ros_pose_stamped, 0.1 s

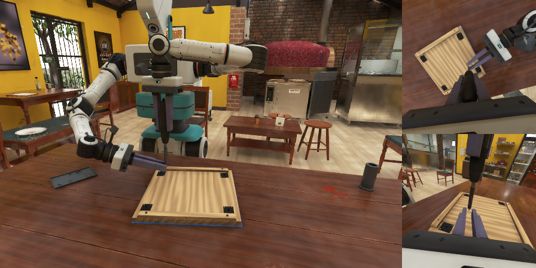R 413 136 80, -36 87 -33, 92 38 0, 16. L 406 147 229, -2 0 -100, -16 -99 0, 30. Base. Camera 1078 443 440, -92 -23 -31, -24 97 1
right_pose: {position: {x: 0.4125, y: 0.1356, z: 0.0802}, orientation: {x: -0.452, y: -0.678, z: -0.322, w: 0.481}}
right_gripper: {position: 0.0156}
left_pose: {position: {x: 0.4059, y: 0.1465, z: 0.2287}, orientation: {x: -0.997, y: 0.079, z: 0.008, w: 0.002}}
left_gripper: {position: 0.0300}
base: {forward: 0.0000, left: 0.0000, turn_left: 0.000}

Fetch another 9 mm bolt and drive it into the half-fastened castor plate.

right_pose: {position: {x: 0.4122, y: 0.1354, z: 0.0797}, orientation: {x: -0.452, y: -0.678, z: -0.322, w: 0.482}}
right_gripper: {position: 0.0166}
left_pose: {position: {x: 0.4061, y: 0.1467, z: 0.2302}, orientation: {x: -0.997, y: 0.078, z: 0.007, w: 0.002}}
left_gripper: {position: 0.0000}
